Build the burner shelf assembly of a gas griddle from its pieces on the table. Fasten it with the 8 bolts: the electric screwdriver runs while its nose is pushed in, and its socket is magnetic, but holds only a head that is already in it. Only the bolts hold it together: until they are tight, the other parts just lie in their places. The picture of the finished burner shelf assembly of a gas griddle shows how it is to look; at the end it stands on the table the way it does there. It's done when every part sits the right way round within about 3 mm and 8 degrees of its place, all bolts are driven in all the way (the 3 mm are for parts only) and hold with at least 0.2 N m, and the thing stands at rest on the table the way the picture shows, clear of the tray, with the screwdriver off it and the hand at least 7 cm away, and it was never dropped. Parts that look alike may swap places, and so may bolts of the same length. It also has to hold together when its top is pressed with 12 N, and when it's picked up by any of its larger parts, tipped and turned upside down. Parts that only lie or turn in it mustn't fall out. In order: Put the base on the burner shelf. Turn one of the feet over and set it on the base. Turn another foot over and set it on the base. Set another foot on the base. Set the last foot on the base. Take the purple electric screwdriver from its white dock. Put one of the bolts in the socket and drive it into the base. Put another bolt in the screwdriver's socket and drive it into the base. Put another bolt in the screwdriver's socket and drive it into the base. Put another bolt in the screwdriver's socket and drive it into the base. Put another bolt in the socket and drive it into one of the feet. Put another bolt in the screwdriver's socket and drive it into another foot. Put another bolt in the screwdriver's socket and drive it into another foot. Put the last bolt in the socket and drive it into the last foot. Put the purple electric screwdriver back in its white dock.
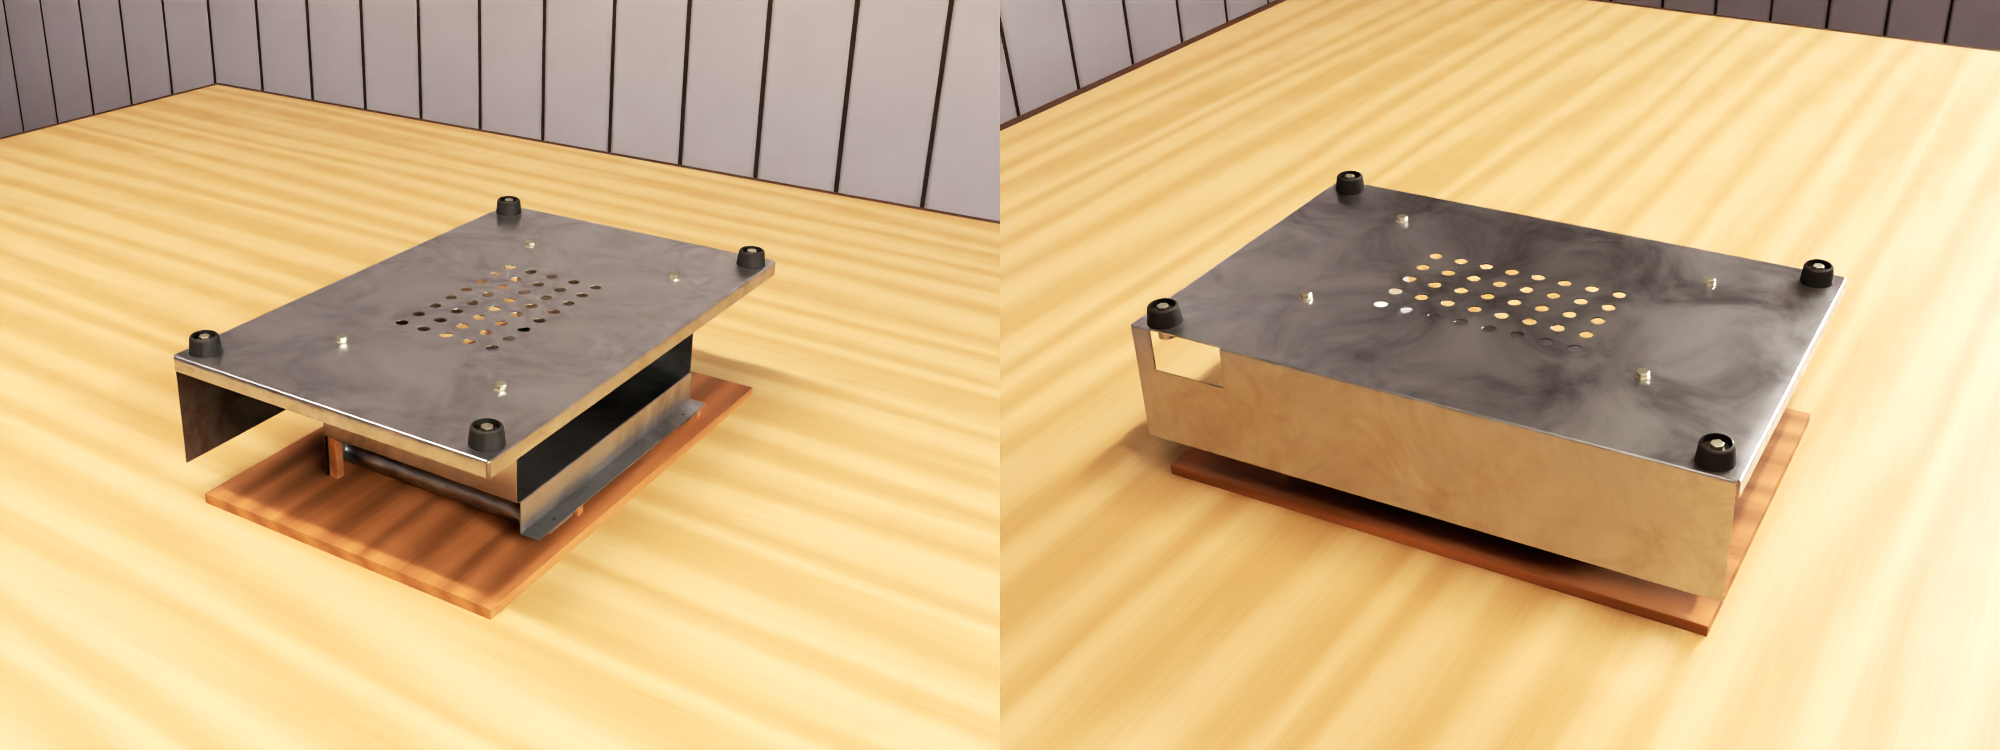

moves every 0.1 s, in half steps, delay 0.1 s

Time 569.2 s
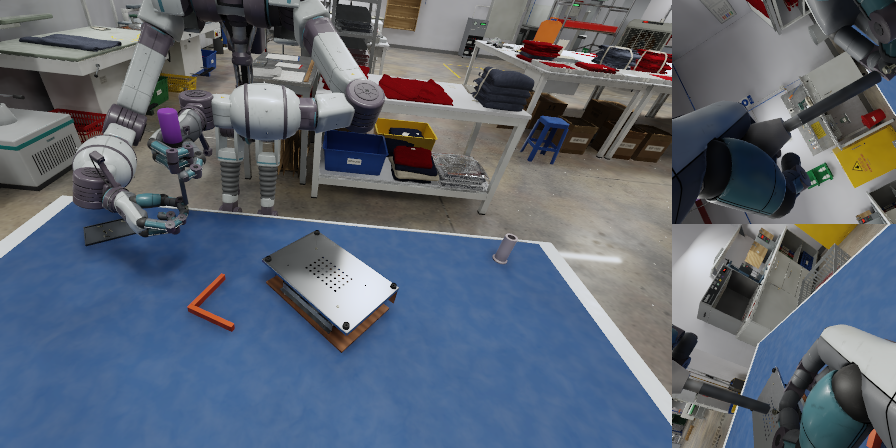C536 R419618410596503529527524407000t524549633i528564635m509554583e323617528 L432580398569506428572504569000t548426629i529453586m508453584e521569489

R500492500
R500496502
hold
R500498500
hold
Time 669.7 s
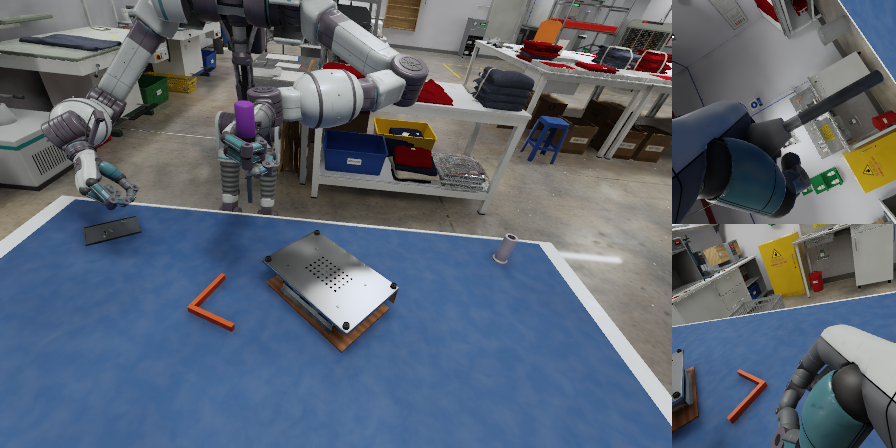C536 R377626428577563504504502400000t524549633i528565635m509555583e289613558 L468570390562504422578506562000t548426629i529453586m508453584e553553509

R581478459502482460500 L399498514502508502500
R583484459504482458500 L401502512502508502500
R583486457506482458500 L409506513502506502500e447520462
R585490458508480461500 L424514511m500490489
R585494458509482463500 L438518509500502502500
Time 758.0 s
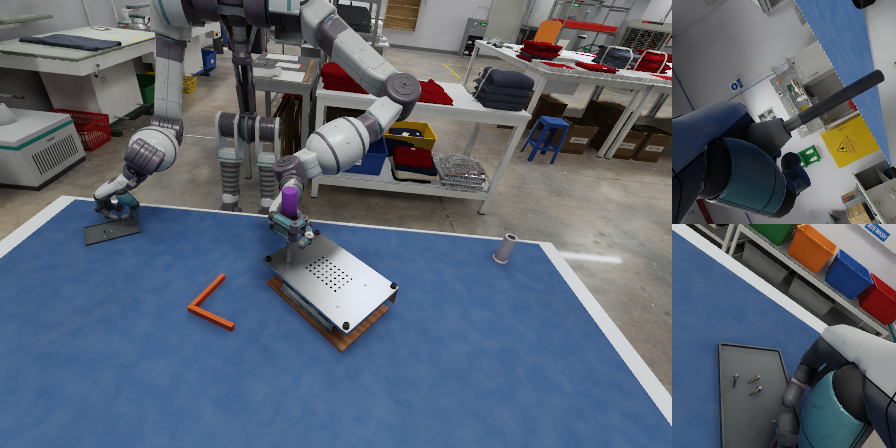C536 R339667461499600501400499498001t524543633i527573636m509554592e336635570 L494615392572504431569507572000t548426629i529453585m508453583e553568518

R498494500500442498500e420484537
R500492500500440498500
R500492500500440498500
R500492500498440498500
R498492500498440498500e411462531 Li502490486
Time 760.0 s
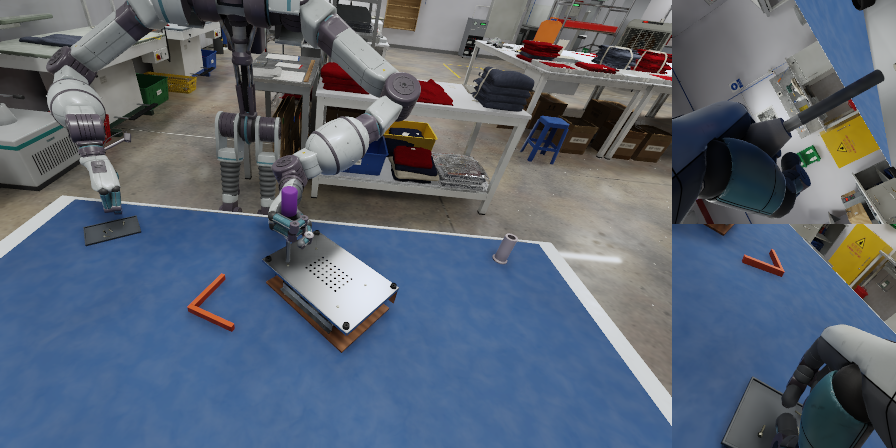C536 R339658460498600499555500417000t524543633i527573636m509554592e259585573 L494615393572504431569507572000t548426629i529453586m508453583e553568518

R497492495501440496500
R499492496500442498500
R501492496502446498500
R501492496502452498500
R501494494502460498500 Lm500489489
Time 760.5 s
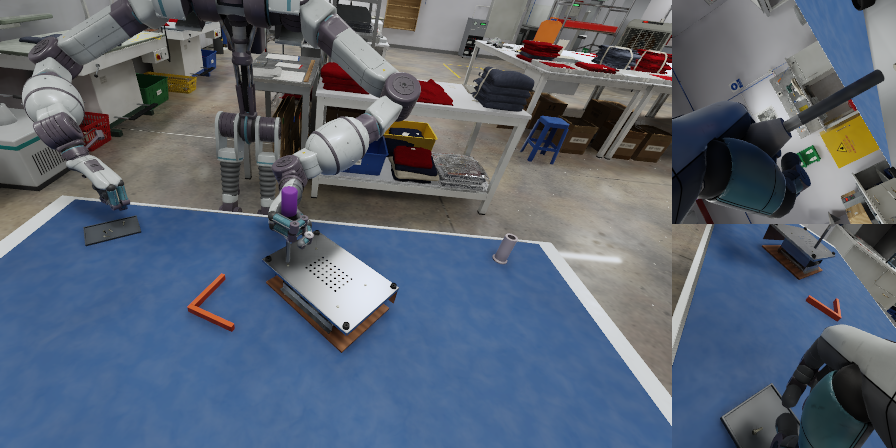C536 R339656460499600498589500455000t524543633i527573636m509554592e257578563 L494615392572504431569507572000t548426629i529453586m508453583e553568518

R501496496502472498500
R500498498502484500500
hold
Li502491485
hold
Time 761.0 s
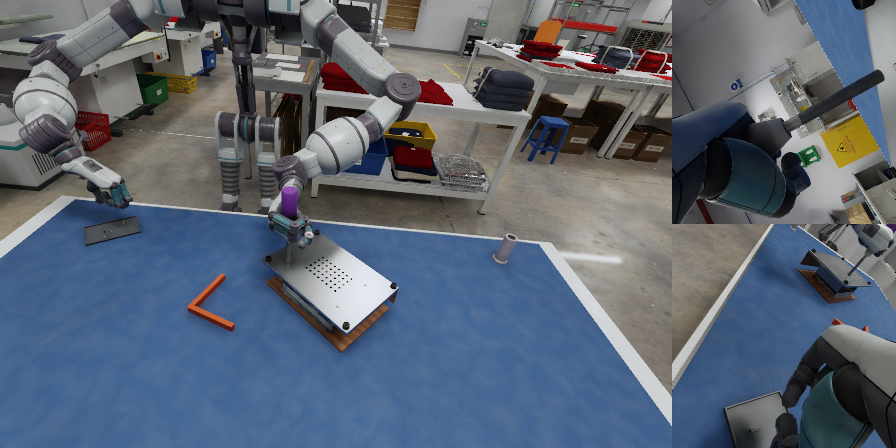C536 R339655459500600499597500476000t524543633i527573636m509554592e259579558 L494615392572504431569507572000t548426629i529453586m508453584e553568518

hold
hold
hold
hold
hold
hold
Lm500490489
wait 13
Li501490485
hold
hold
hold
hold
hold
Lm501490489
Li502490485
hold
hold
hold
hold
hold
hold
hold
hold
Lm500490489
hold
hold
hold
hold
hold
hold
hold
Lm500490488
hold
hold
hold
hold
hold
hold
Lm500490489
hold
hold
Li502491485
hold
hold
hold
hold
hold
R500502500500500498500
R500518500503498496500
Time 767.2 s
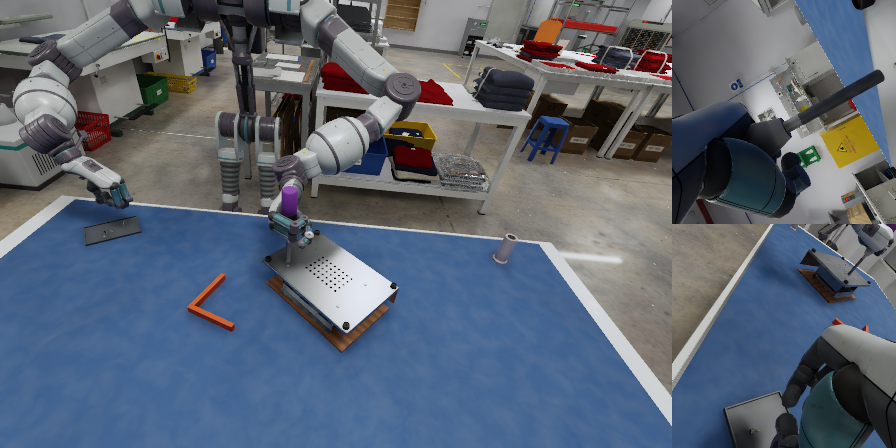C536 R339655459500600499597500476000t524543633i527573636m509554592e259579557 L494615392572504431569507572000t548426629i529453585m507453583e553568518

R500538500505494495500
R502560500509490491500
R502568500512490490500
R502560500509492491500
R500542498
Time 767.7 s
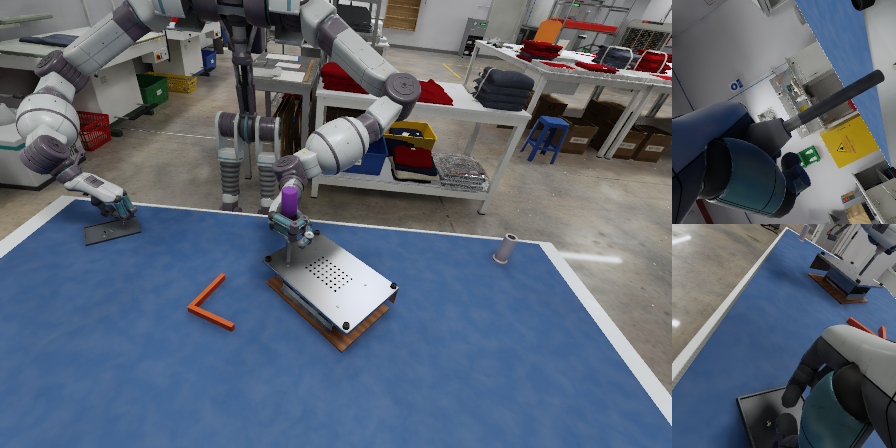C536 R340668459507600507598495482000t524543633i527573636m509554592e265586555 L494615392572504431569507572000t548426629i529453585m507453583e553568518

R500526498
R500516502
R500508502
hold
R500500500
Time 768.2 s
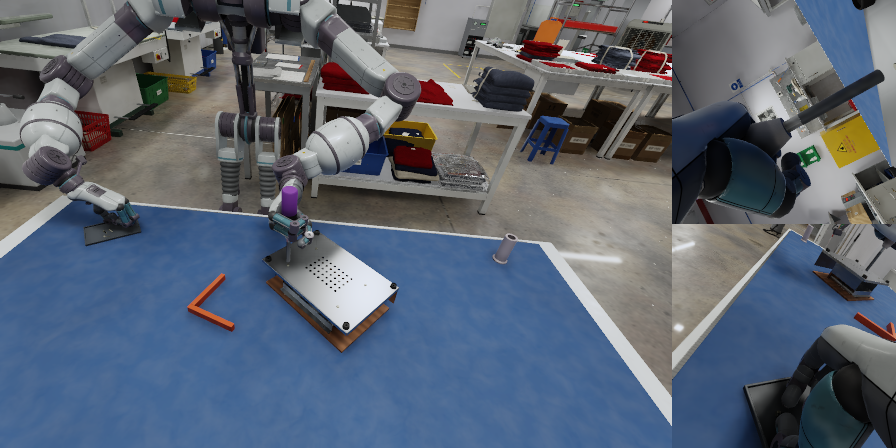C536 R340673459508599508598494483000t524543633i527573636m509554592e268590554 L494615393572504431569507572000t548426629i529453585m507453583e553568518

hold
hold
hold
hold
Lm501490489
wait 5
Lm500490489
hold
R500502500
hold
R500502500
Li502490486
R498504500
hold
R496502501
Rt500499501
R498502500
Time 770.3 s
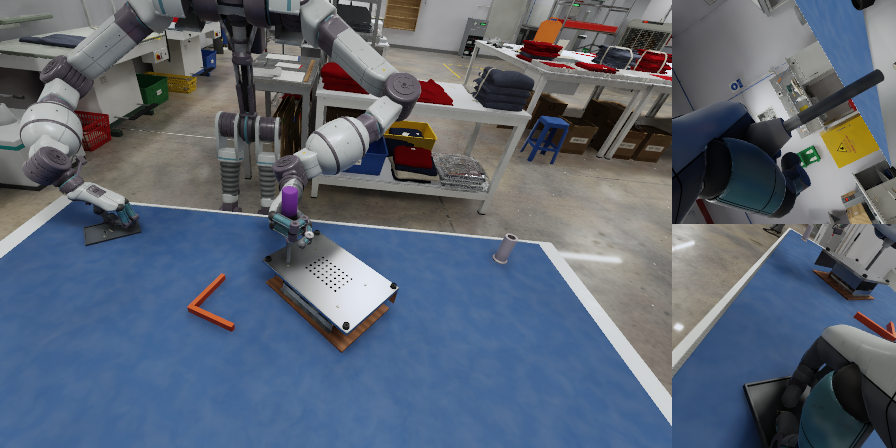C536 R339673459507599508598494483000t524544633i527573636m509554592e268590554 L494615393572504431569507572000t548426629i529453586m508453583e553568518

Rt500502501i501496500
R500504500t500504501i501495500
Ri501495500
Rt499504500i500495500
R500502500t500503500 Li501490485
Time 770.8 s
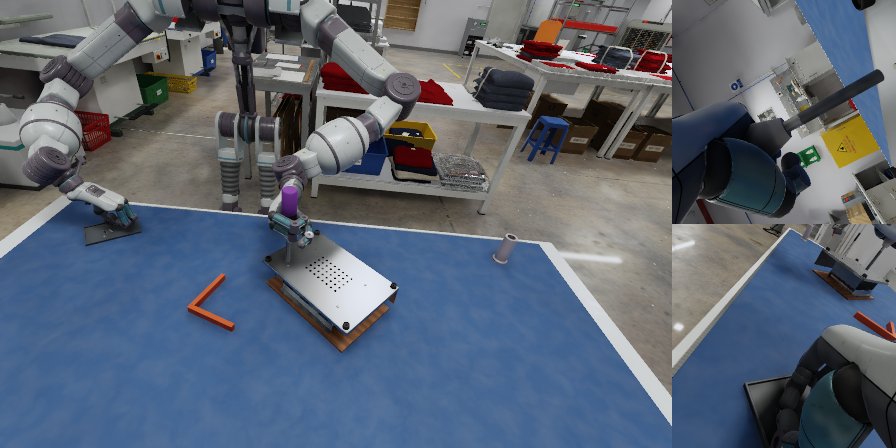C536 R339673459507599507598494483000t524548633i528568636m509554592e268590554 L494615393572504431569507572000t548426629i529453586m508453583e553568518

Rt500503500 Lm500490489
Rt500500499i500499499
Rt500501499i500497498m500500498
Ri501496498m500499496
Rt500502499e521538519
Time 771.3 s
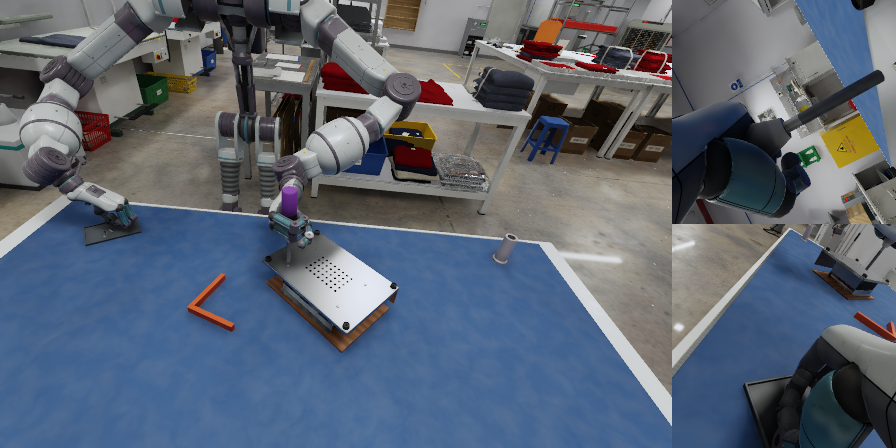C536 R339673459507599508598494483000t524549632i528566635m509554592e268590554 L494615393572504431569507572000t548426629i529453585m508453583e553568518

Rm500500496
R501504504m500500496 Li502490485
Rm500500496
Rm500500497
Rm500501498
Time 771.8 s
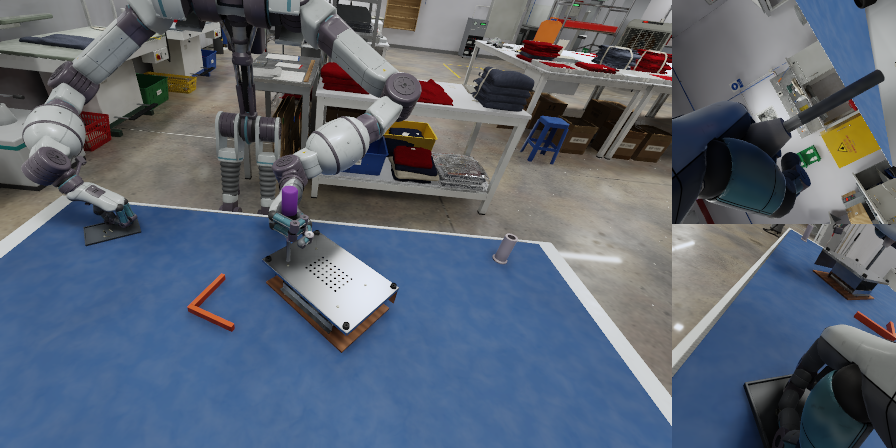C536 R339673459507599508598494483000t524549632i528564635m509554585e270594556 L494614392572504431569507572000t548426629i529453585m508453583e553568518

hold
hold
hold
hold
hold
hold
hold
hold
hold
hold
Rt501503499 Lm500489489
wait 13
Lm500490489
R500500500 L498494500
R500494500 L494480501i502490485
R500486500 L486464502
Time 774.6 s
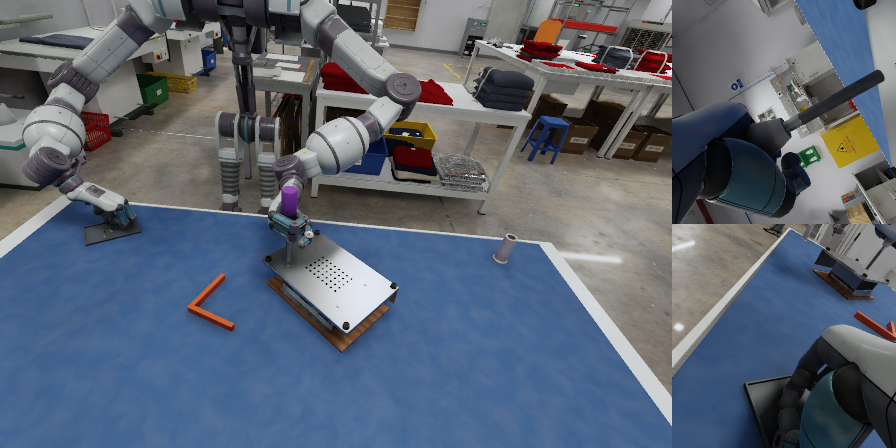C536 R339673459507599508598494483000t524549632i528564635m509555583e270594556 L494614392572504431569507572000t548426629i529453585m507453584e553568518

R500468500 L479448503e501480490
R504454499502502500500 L475440504
R518434486508508499500 L471428504
R538426475517512496500 L469426506500498502500
R556424462525518498500 L469422504e498478484
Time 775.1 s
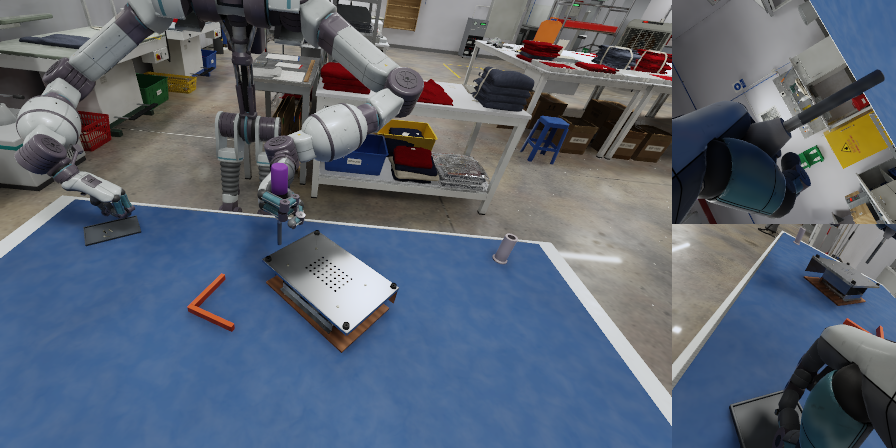C536 R342662457508599511598494479000t524549632i528565635m509555583e269591555 L487599393572504431569507572000t548426629i529453585m507453584e554564516

R565430455529522496500 L469424504
R565434453531524494500i500498499 L469424504
R565438455531524492500 L465426503
R565440453532524490500 L457426504500502502500e489478476
R568444451532524487500 L449436503500504502500
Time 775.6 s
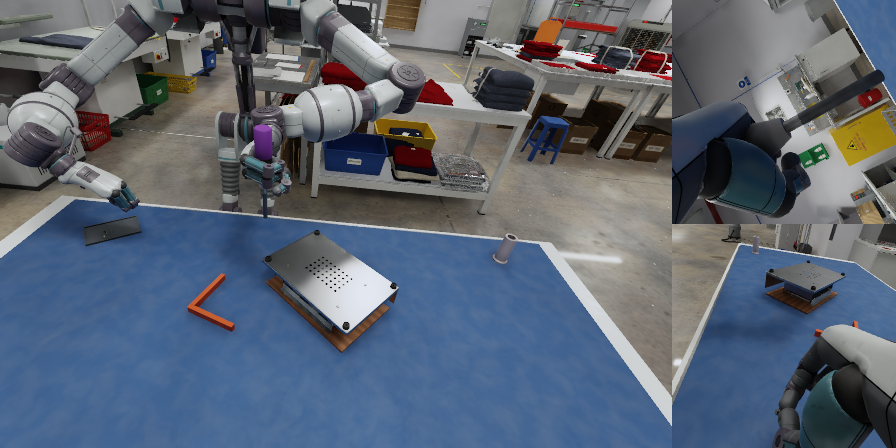C536 R359644447517592534591498459000t523549632i528565635m509555583e277592539 L479580394572503431569507572000t548426629i529453585m507453584e553559512

R568448449533526481500 L437454503500508502500m501490489
R570452450536526477500 L429474502502510502500
R570454450534528475500t502503499 L421484503502512500500e468504467
R570458448534528475500 L421488503500514500500
R572464448533530470500 L419494502500514502500
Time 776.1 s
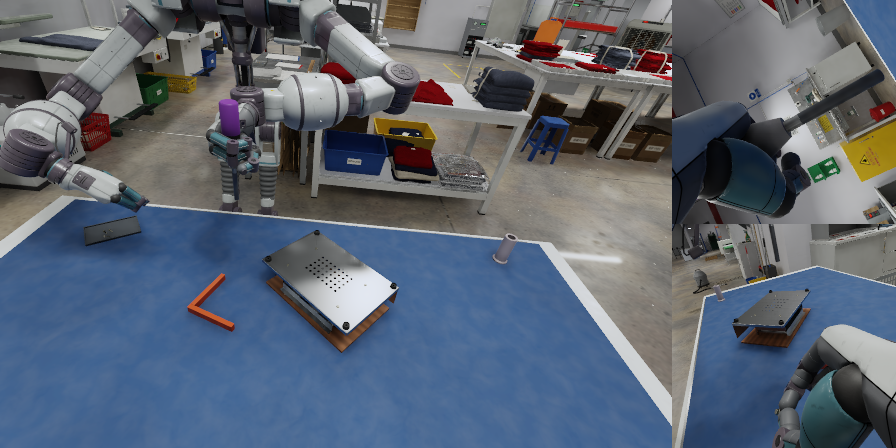C536 R378630434543572554579499438000t524549633i528565635m509555583e291595525 L461571394566503425574507566000t548426629i529453585m508453584e546558504

R576470448531530468500e554526478 L421498503502514502500m500490489e464510469
R576476450529530466500 L421496503502512502500
R576478448530532464500 L425500503502512500500
R578486451528532462500 L435510505502510500500e465510477
R580490453526532459500 L447518504
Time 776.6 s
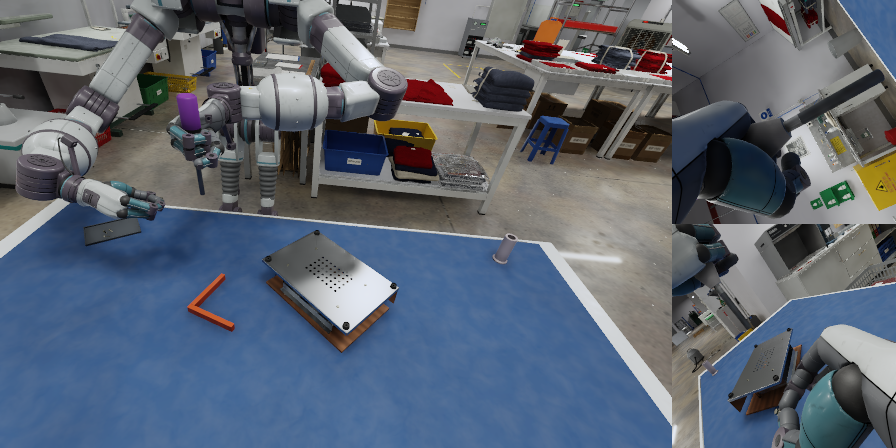C536 R397621422571542556562500421000t524549633i528565635m509555583e306602518 L442570394559503419581508559000t548426629i529453585m508453584e537561496

R575496456522530461500 L459520504500504502500
R566500461519528464500 L471522502
R553500469514524472500 L482518501
R539500479511518479500 L488512502
R522500491506510489500
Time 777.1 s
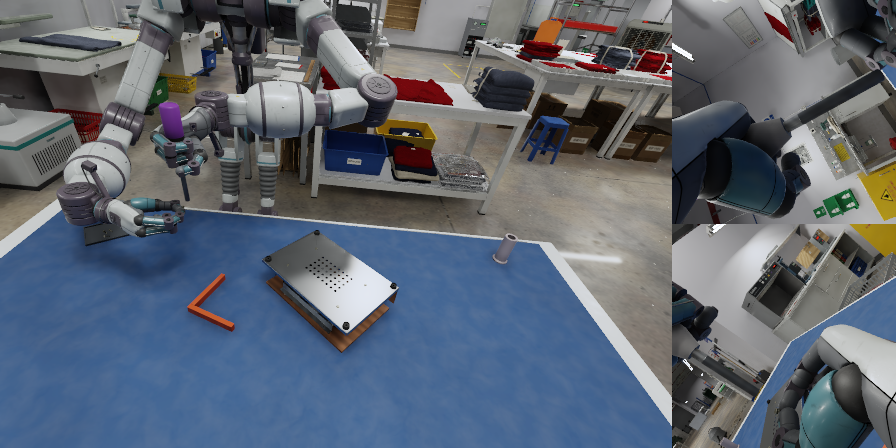C536 R417618410591504540540500409000t524549633i528565635m509555583e325613520 L432576395556503417582508556000t548426629i529453585m508453584e530565493

L496500501
hold
hold
R500502502500502500500
hold
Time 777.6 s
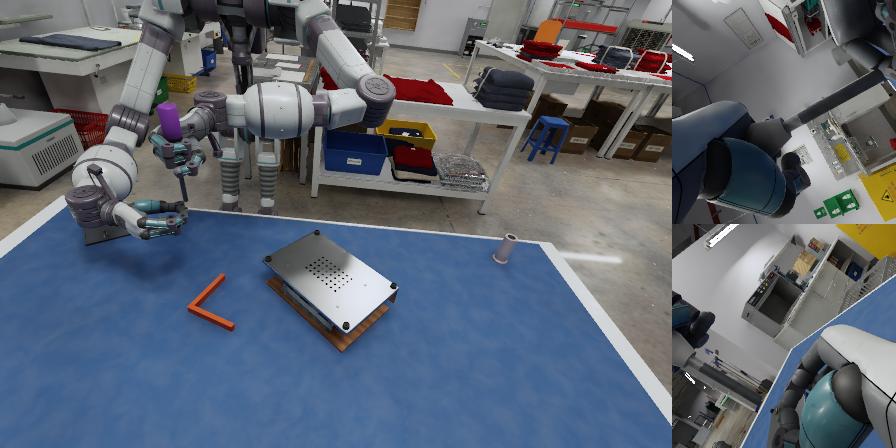C536 R419618409593500538538501407000t524549633i528565635m509555583e328615522 L431577395556503417583508556000t548426629i529453585m508453584e529566493

hold
hold
hold
hold
hold
R500500500t501503499
Lm500490489
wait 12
Rt501503498
hold
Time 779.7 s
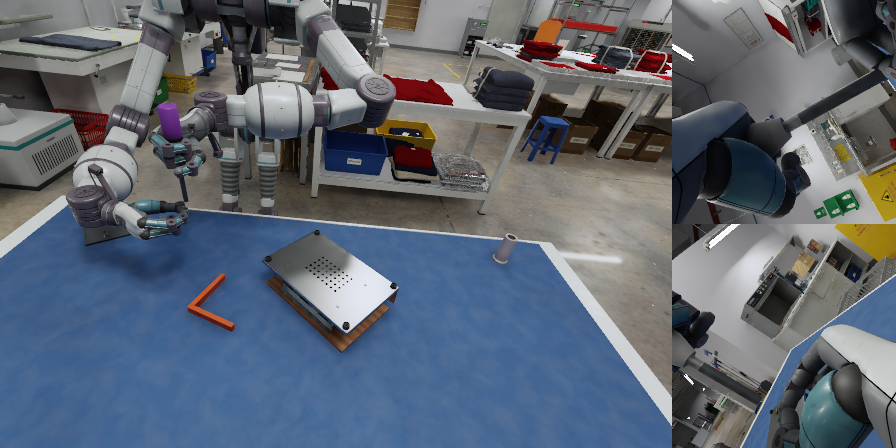C536 R419618409593500537537501407000t524549633i528565635m509555583e328615522 L431577395556503417583508556000t548426629i529453585m508453584e529566493

hold
Lm500490488
hold
hold
hold
hold
Lm500490489
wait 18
Rt500503498
hold
hold
hold
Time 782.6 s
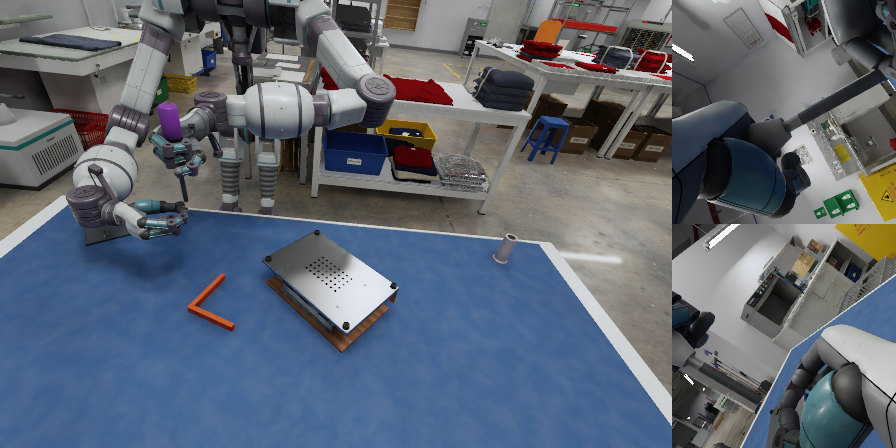C536 R419618409593500537537501407000t524549633i528565635m509555583e328615522 L431577395556503417583508556000t548426629i529453585m507453583e529566493

hold
hold
hold
hold
hold
hold
hold
hold
hold
hold
hold
hold
Lm501489489
hold
Li501490486
hold
hold
hold
Lm500490489
hold
hold
hold
hold
Li502490485
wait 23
Lm500490489
hold
R500500502502502502500 L502500502502496502500
R500500502506506503500 L501502504502492502500
R497500504512510504500e469500516 L501504508502486500500
R497498506517514507500 L503504508502480500500
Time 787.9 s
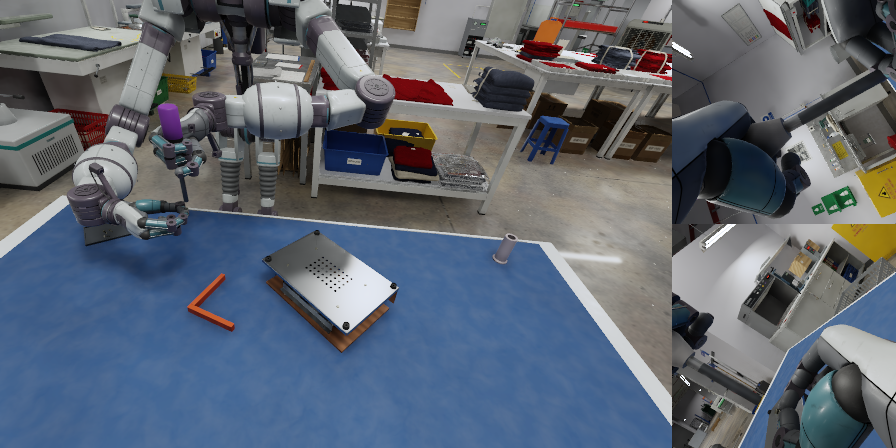C536 R419618409594501535535503407000t524549633i528565635m509555583e327615523 L431577395558503419581508558000t548426629i529453585m508453584e528567492

R497496506521516507500 L503506510502478502500e464512485
R497498506521516507500 L503510510502476502500
R497500504517514507500 L501510508502482500500
R499500504511510506500 L499510504
R500498502506506503500
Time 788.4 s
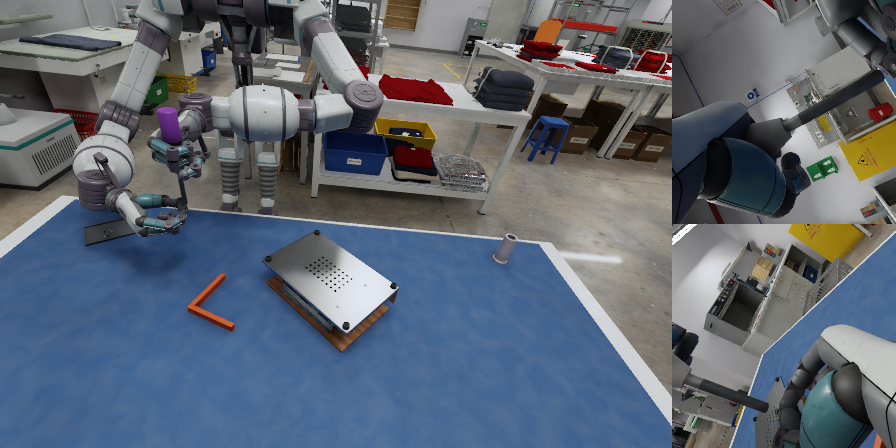C536 R419618410597502523523520405000t523549633i528565635m509555583e316614528 L433579398571503430570508571000t548426629i529453585m508453584e520570489

R502498502 Li502491485
hold
hold
hold
hold
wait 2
